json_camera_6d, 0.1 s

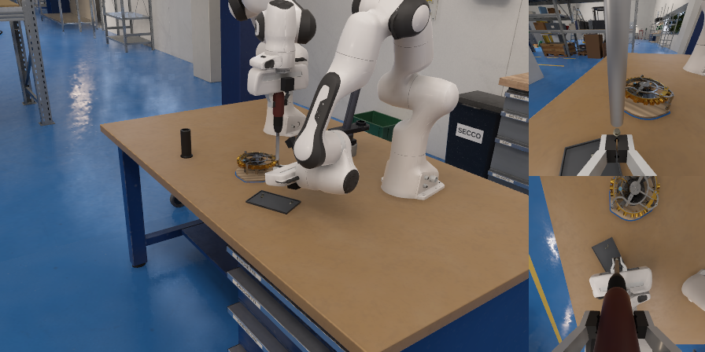R 42 -221 1493, -2 92 40, 83 -21 52, 35. L 47 -22 1570, -69 -13 72, 72 -27 64, 2. Camera 713, 2 -92 -40
{"right": {"position": [0.042, -0.221, 1.493], "rotation": [-0.560, -0.343, 0.754, 0.828, -0.211, 0.519], "gripper": 0.035}, "left": {"position": [0.047, -0.022, 1.570], "rotation": [-0.106, -0.955, -0.278, 0.720, -0.266, 0.640], "gripper": 0.002}}

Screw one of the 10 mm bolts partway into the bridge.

{"right": {"position": [0.042, -0.215, 1.496], "rotation": [-0.559, -0.342, 0.755, 0.829, -0.211, 0.519], "gripper": 0.025}, "left": {"position": [0.047, -0.022, 1.570], "rotation": [-0.106, -0.955, -0.278, 0.720, -0.266, 0.640], "gripper": 0.000}}
